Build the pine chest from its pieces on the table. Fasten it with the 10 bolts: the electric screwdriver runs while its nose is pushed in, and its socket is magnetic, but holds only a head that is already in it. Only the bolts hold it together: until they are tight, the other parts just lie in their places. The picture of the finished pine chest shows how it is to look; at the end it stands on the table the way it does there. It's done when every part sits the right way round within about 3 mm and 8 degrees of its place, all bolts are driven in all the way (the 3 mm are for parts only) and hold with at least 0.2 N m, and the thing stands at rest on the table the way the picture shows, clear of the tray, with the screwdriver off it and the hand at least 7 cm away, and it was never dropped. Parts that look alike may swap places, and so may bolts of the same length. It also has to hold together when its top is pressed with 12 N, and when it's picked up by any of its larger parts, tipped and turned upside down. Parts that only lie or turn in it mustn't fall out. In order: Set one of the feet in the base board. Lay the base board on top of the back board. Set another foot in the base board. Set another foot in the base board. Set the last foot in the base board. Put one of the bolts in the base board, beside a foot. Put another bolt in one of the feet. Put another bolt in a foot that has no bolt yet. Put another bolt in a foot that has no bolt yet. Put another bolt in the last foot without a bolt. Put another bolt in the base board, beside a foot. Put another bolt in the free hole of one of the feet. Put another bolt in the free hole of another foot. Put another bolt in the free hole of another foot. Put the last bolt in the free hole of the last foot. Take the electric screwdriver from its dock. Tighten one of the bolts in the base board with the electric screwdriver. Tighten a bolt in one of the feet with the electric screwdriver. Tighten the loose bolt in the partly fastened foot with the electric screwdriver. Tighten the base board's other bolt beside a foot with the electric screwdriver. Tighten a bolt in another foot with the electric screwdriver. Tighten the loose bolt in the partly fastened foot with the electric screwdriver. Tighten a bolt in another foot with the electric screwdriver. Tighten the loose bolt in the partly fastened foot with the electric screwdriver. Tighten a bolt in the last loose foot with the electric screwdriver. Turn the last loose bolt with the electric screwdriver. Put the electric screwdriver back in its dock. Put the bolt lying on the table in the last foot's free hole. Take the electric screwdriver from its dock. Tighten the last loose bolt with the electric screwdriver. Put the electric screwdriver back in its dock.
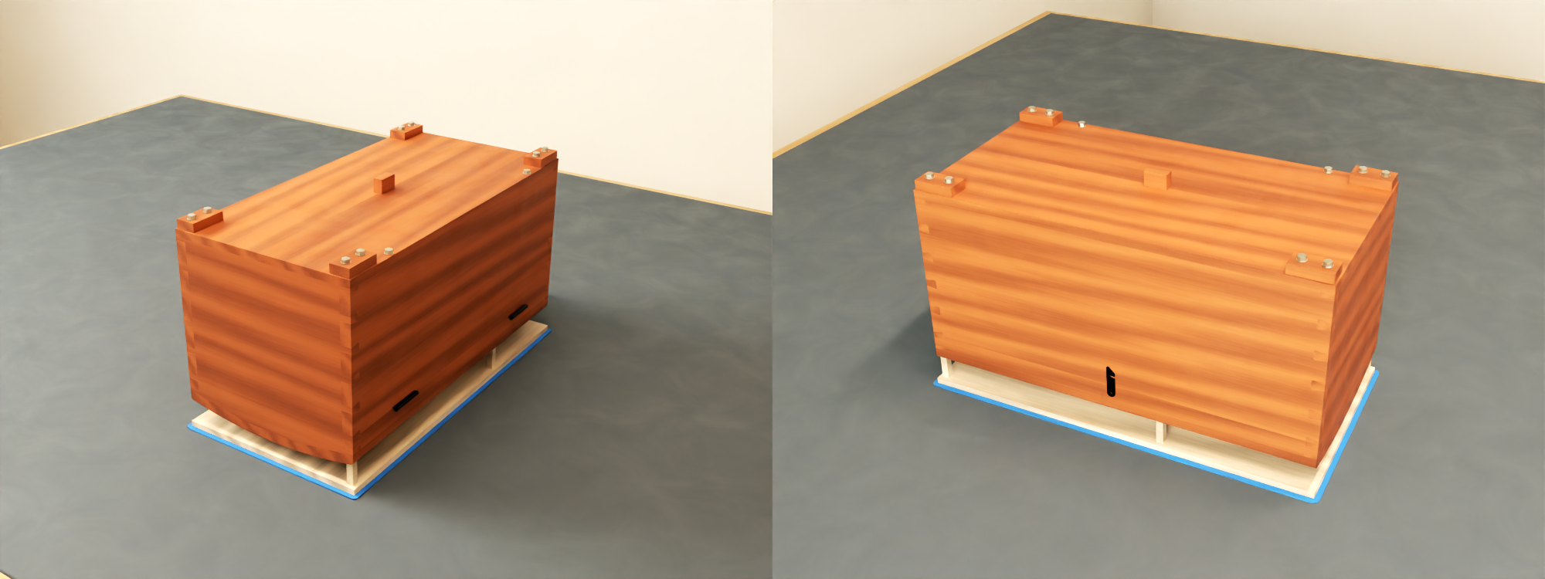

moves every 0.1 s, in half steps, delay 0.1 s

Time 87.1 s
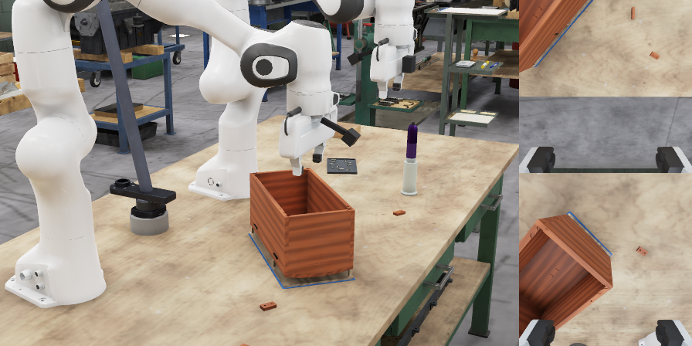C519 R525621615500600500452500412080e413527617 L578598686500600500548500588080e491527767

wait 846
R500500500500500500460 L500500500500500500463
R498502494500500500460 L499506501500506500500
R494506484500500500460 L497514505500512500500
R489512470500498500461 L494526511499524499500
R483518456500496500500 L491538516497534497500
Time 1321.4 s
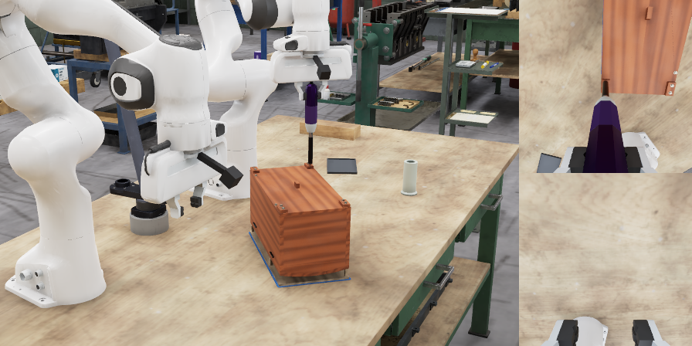C519 R469619550500600500448500414042e376529614 L532604697501600495403500474028e470531801

hold
hold
hold
hold
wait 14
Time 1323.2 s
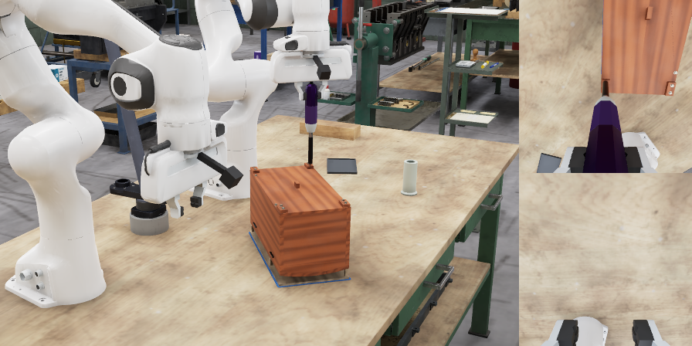C519 R469619550500600500448500414042e376529614 L532604697501600495403500474028e470531801

hold
hold
L500496500
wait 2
L500496500
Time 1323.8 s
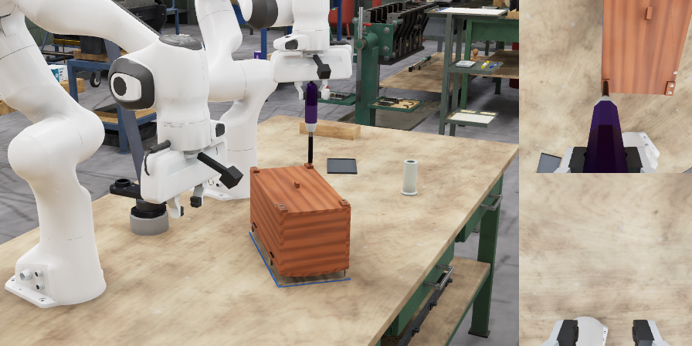C519 R469619550500600500448500414042e376529614 L532603697501600495403500474028e470532801

hold
hold
L500496500
hold
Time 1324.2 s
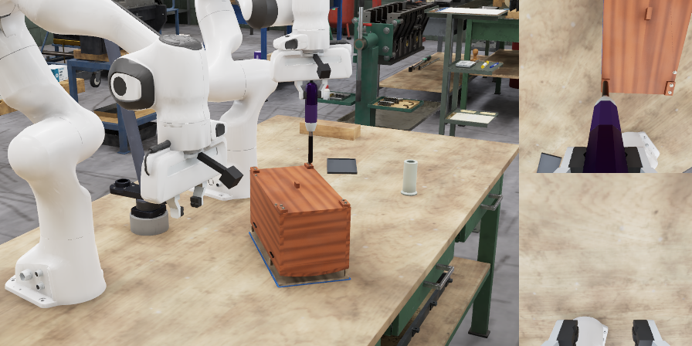C519 R469619550500600500448500414042e376529614 L532603697501600495403500474028e470532801

hold
hold
L500498500
hold
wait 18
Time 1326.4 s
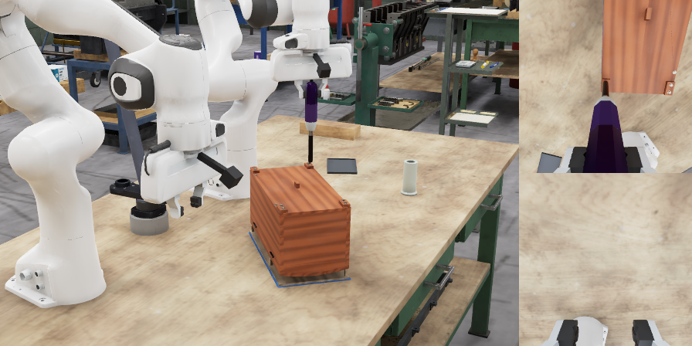C519 R469619550500600500448500414042e376529614 L532603697502600495403500474028e469532801

hold
hold
hold
hold
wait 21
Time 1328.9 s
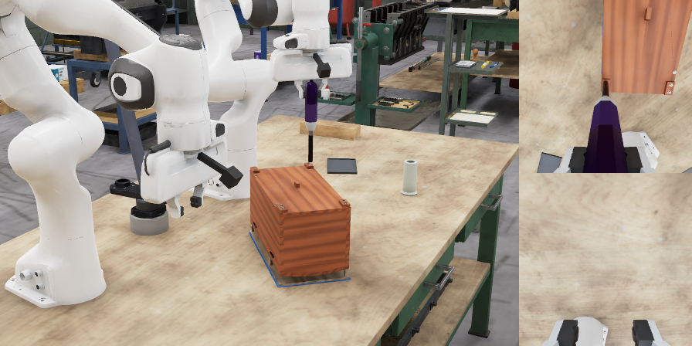C519 R469619550500600500448500414042e376529614 L532603697501600495403500474028e469532801

hold
hold
hold
hold
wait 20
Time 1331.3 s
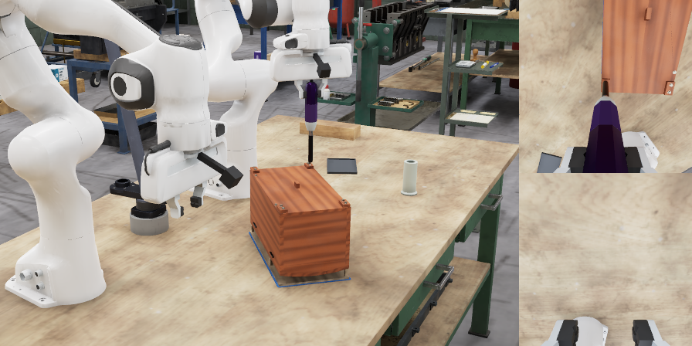C519 R469619550500600500448500414042e376529614 L532603697502600495403500474028e469532801

hold
hold
hold
hold
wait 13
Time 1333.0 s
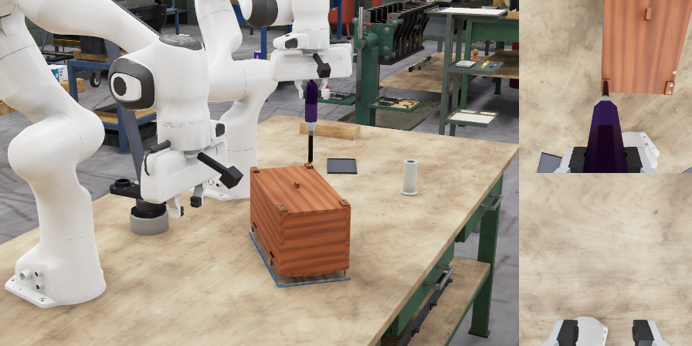C519 R469619550500600500448500414042e376529614 L532603697502600495403500474028e469532801

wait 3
L500496500
hold
L501494499
L500494500
L500494500
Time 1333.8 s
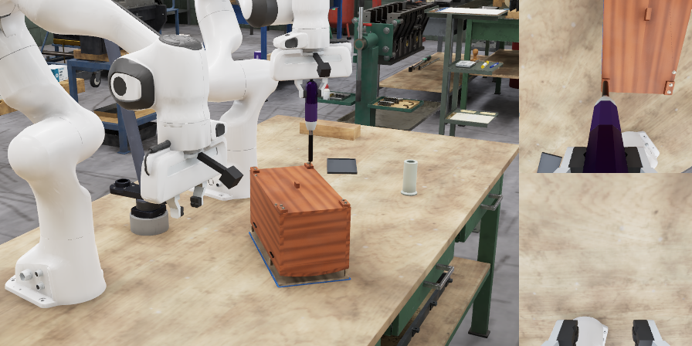C519 R469619550500600500448500414042e376529614 L532602697502600494403500474028e469532801

L500494500
L500494500
L500494500
L500494500
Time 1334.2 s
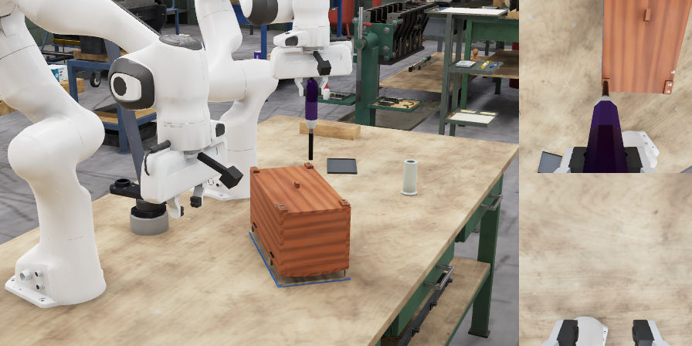C519 R469619550500600500448500414042e376529614 L532601697502600495403500474028e469532802

L500494500
hold
L500496500
hold
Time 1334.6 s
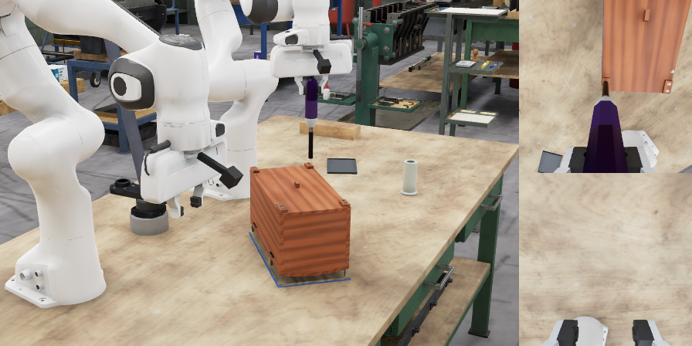C519 R469619550500600500448500414042e376529614 L532600697502600495403500474028e469532802

hold
hold
hold
hold
hold
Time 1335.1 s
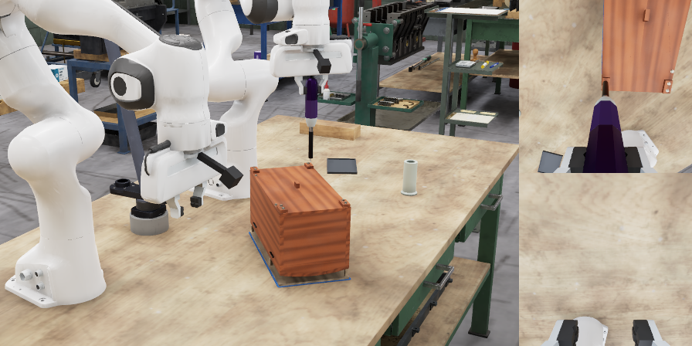C519 R469619550500600500448500414042e376529614 L532600697502600495403500474028e469532802

hold
hold
hold
hold
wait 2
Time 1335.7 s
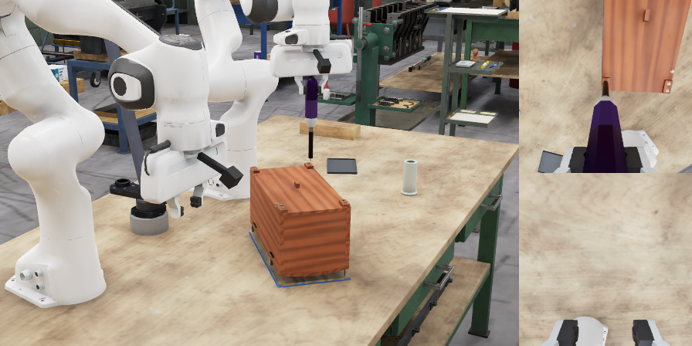C519 R469619550500600500448500414042e376529614 L532600697502600495403500474028e469532802

hold
hold
hold
hold
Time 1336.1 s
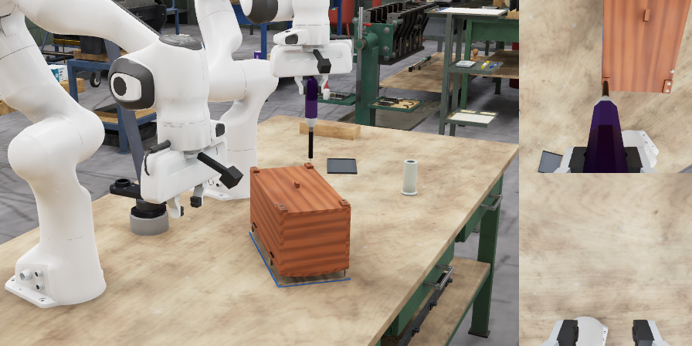C519 R469619550500600500448500414042e376529614 L532600697502600495403500474028e469532802

hold
hold
hold
hold
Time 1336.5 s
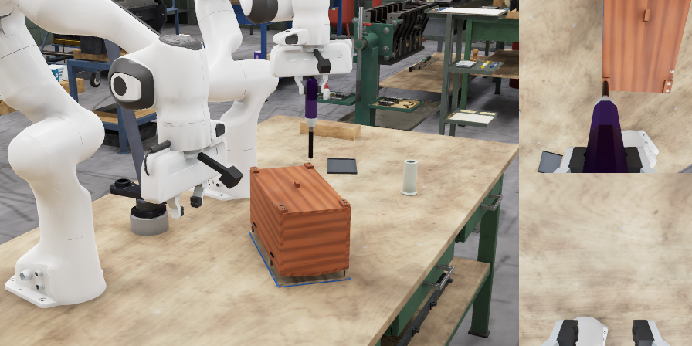C519 R469619550500600500448500414042e376529614 L532600697502600495403500474028e469532802

hold
hold
hold
hold
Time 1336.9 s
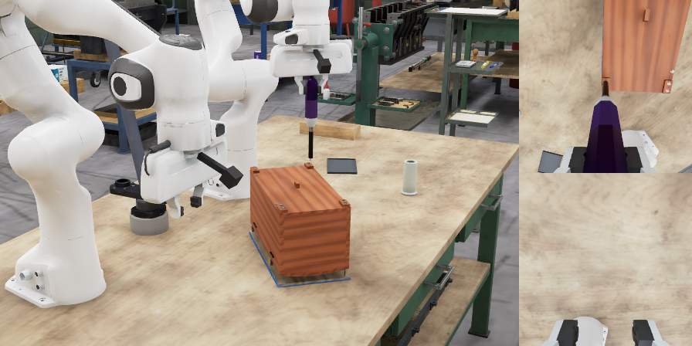C519 R469619550500600500448500414042e376529614 L532600697502600495403500474028e469532802

hold
hold
hold
hold
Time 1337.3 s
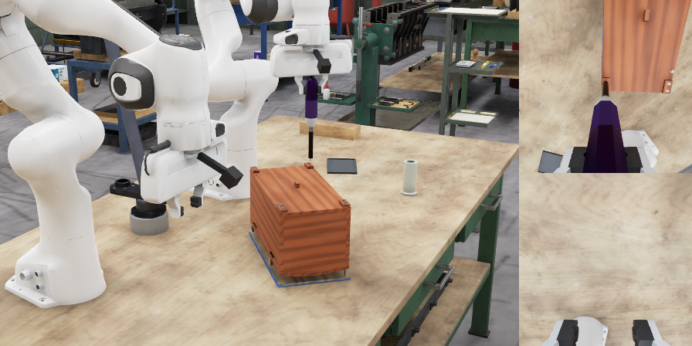C519 R469619550500600500448500414042e376529614 L532600697502600495403500474028e469532802

hold
hold
hold
hold
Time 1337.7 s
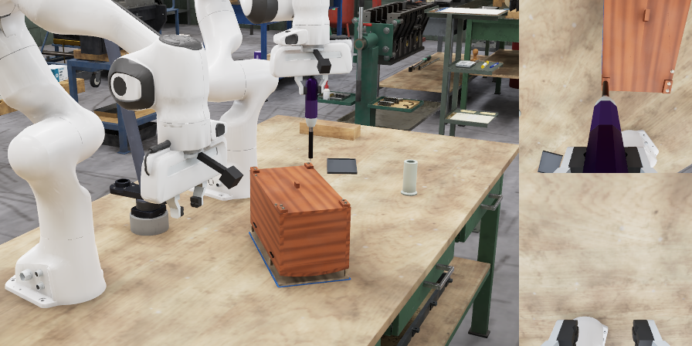C519 R469619550500600500448500414042e376529614 L532600697502600495403500474028e469532802

hold
hold
hold
hold
hold
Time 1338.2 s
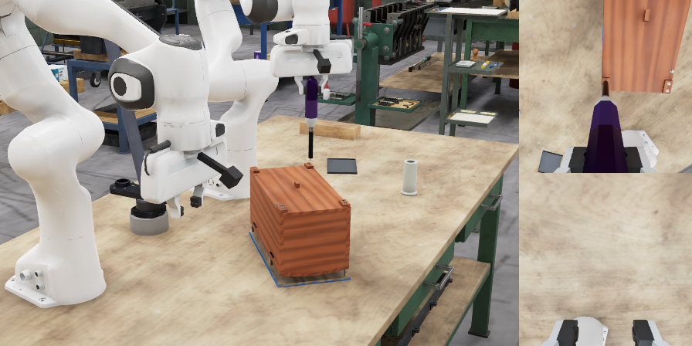C519 R469619550500600500448500414042e376529614 L532600697502600495403500474028e469532802

hold
hold
hold
hold
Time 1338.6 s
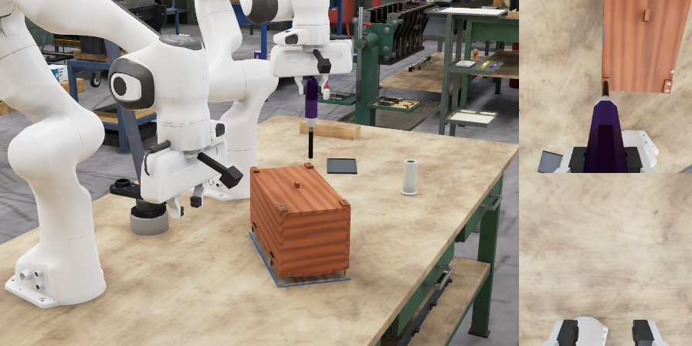C519 R469619550500600500448500414042e376529614 L532600697502600495403500474028e469532802

hold
hold
hold
hold
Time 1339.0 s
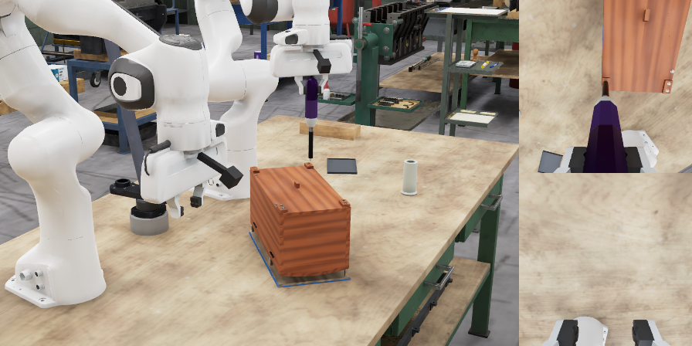C519 R469619550500600500448500414042e376529614 L532600697502600495403500474028e469532802

hold
hold
hold
hold
hold
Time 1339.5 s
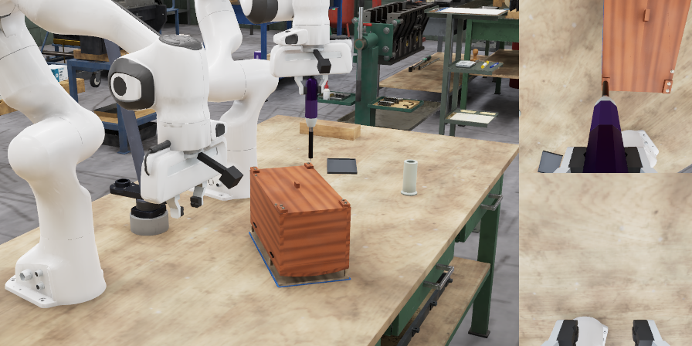C519 R469619550500600500448500414042e376529614 L532600697502600495403500474028e469532802

hold
hold
hold
hold
hold
